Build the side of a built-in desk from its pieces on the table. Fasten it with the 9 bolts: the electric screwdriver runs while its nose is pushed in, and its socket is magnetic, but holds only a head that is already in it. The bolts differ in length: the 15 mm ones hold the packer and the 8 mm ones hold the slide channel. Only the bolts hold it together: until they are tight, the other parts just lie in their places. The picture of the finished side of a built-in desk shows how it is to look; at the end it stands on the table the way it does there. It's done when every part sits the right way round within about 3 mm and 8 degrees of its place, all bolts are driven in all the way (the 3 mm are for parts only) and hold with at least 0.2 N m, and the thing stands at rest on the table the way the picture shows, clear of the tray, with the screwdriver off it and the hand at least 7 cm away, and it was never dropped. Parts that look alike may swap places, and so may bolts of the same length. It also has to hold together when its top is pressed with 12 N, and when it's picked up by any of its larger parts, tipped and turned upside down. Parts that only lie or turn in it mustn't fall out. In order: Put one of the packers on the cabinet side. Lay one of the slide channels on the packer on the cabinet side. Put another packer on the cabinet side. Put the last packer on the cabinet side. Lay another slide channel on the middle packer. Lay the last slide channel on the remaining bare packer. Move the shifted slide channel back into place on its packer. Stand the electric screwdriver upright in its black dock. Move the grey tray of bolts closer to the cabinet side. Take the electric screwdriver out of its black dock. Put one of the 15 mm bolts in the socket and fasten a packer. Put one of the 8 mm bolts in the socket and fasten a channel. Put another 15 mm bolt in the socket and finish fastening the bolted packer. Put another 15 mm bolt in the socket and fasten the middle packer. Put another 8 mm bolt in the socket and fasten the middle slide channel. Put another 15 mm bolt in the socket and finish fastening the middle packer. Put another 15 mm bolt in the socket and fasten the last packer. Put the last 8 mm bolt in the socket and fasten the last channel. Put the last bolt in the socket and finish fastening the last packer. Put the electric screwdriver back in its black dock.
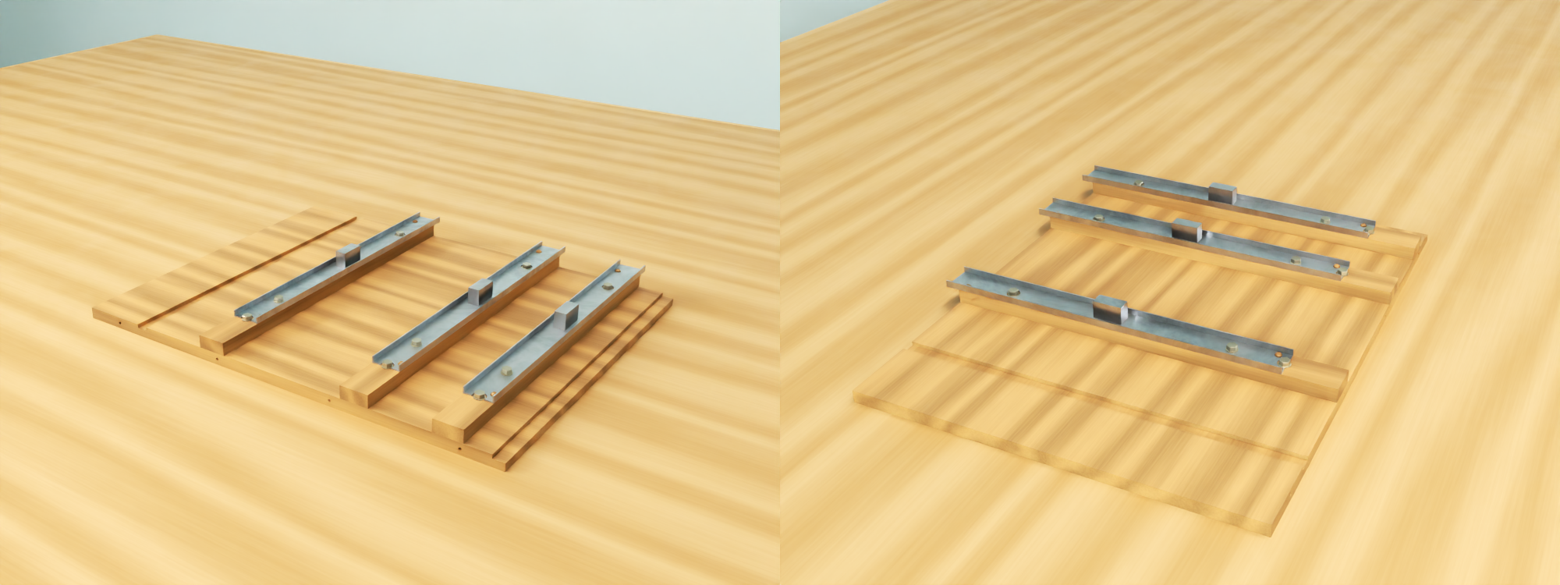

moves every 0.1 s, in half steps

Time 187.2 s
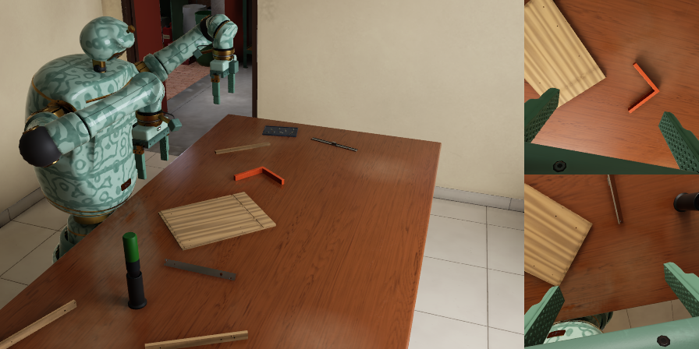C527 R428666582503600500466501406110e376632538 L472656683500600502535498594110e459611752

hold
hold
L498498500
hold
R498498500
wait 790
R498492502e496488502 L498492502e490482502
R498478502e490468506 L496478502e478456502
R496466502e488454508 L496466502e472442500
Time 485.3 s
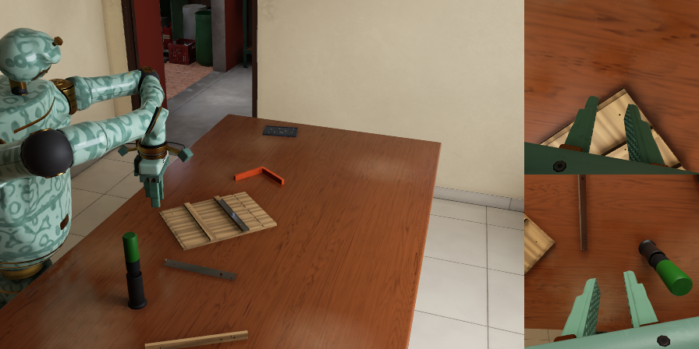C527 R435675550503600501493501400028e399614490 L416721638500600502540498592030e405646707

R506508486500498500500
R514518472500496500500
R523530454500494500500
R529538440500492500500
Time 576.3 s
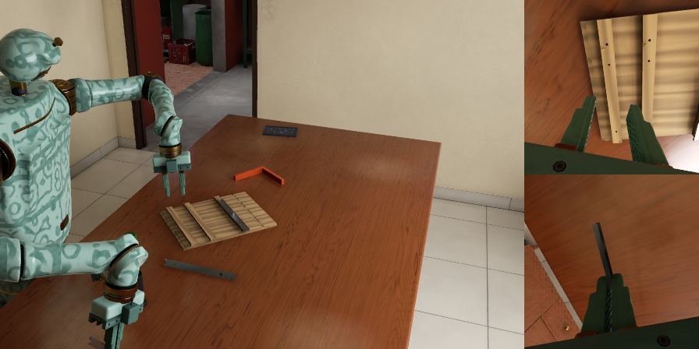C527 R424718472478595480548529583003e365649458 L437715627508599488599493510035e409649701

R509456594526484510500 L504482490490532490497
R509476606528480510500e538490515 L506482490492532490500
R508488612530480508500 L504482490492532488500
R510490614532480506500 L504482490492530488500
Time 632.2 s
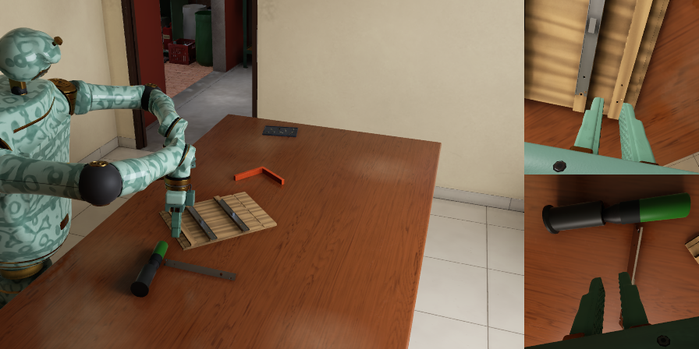C527 R447708566489597479504522597017e416641513 L435717634499600497410498457019e407658702

R523538540480542494500 L452500529
R520538532484534494500 L466500522
R512536520490522496500 L480498510
R504532510496510498500
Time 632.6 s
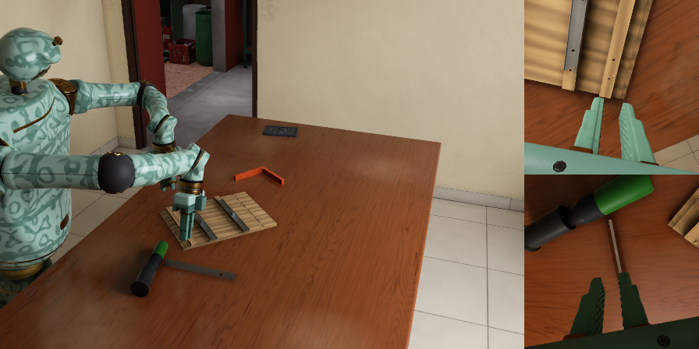C527 R452716572485594470529534590017e418644530 L428717639499600497410498457019e402658707

R500518502
R500506500500500498500 L500500500
hold
hold
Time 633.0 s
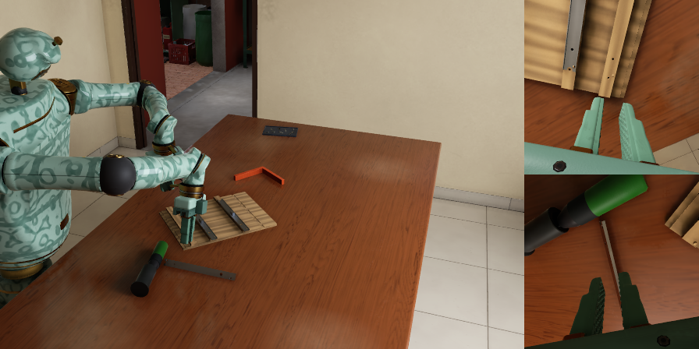C527 R452718573485594469531534589017e418646531 L428717639498600498410498457019e402658707

hold
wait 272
R498508496
R498520492e500506498
R498532488
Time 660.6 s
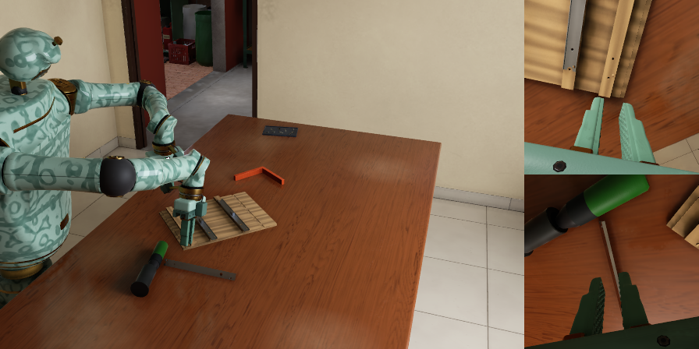C527 R452720572485594469531534589017e418647530 L428717639498600498410498457019e402658707

R496540486
R494542486
R496536488
R496528490
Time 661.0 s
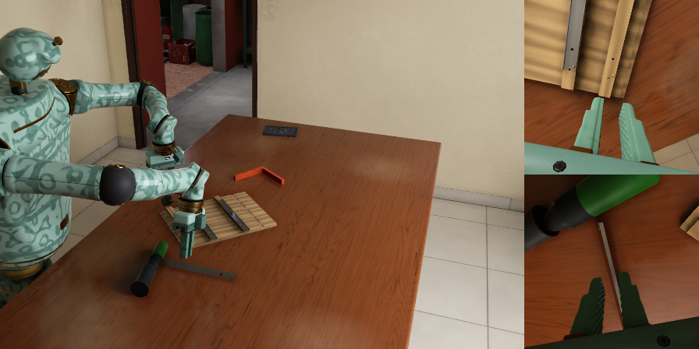C527 R451729569485594469531534589017e417652529 L428717639498600498410498457019e402658707

R496524492
R498520492
R498516494
R498512496
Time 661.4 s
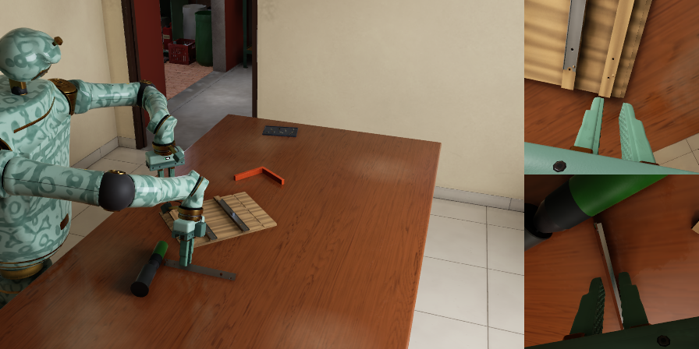C527 R451734567485594469531534589017e417655528 L428717639498600498410498457019e402658707

R498508498
R498504498
hold
hold
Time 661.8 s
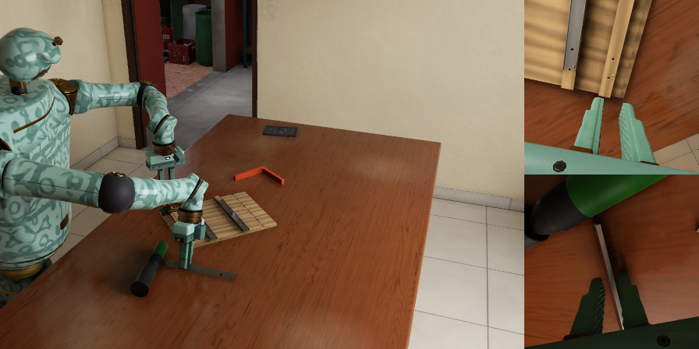C527 R451735567485594470531534589017e417656528 L428717639498600498410498457019e402658707

R500498500
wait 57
R498500500500500500483 L500498500500498500500
L502496496496494500500
L506492488490488502505
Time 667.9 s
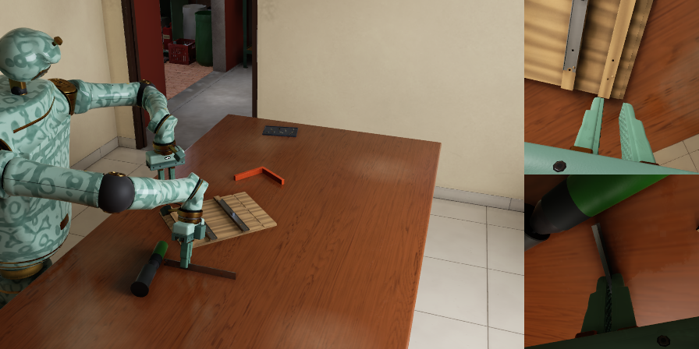C527 R450735567485594469531534589003e417656528 L428717638498600497411497455019e402658708

L512490482482480502500
R500496502 L516486478476474504500
R500480500 L518482474472470506500
R498458502 L520480470468466508500
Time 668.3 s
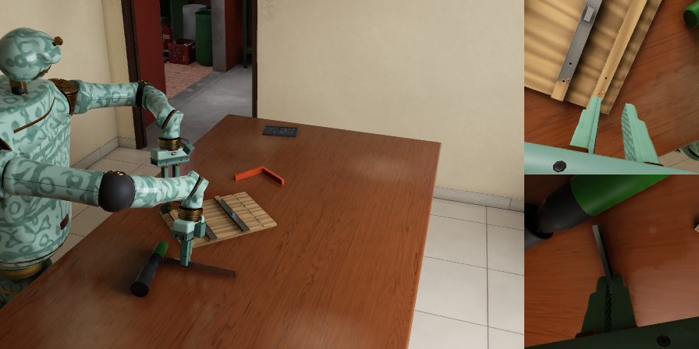C527 R451732567485594470531534589003e417655528 L432713632497597477422483439024e400658709

R496432506504500500500 L522480468466464512500
R494418516512496500500 L522478468466466514504
R487418536526494498500 L522476468468466514500
R479430556540490497500 L522476468468468516500
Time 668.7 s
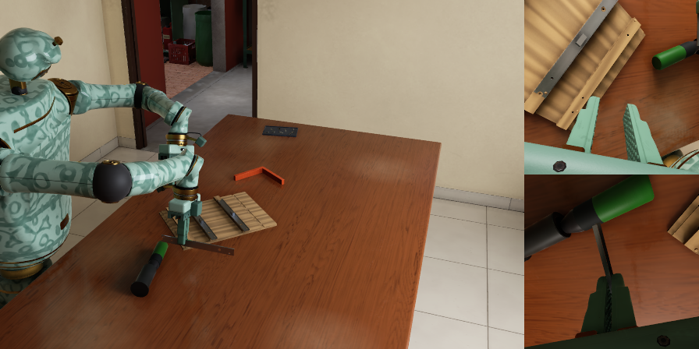C527 R449716573488598482528520594003e417646522 L437708625496588454443460428028e398660711

R475450568548488495500e493492450 L522476468468468520500
R473468572550488493500 L524478470468468522505
R473474574552488493500 L524478470468470524500
R473474572552486491500 L522476470468474524500
